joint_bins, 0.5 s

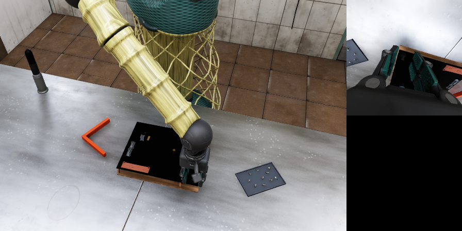R joints 113 32 33 84 -53 -55 63, 827 -297 862, -9 5 -99, -59 -80 1, 40. Torso joints 678. Base. Camera 1346 -575 1762, -64 26 -73, 38 93 0

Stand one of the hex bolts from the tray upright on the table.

132 130 130 130 127 123 129 91 128 128 128 128
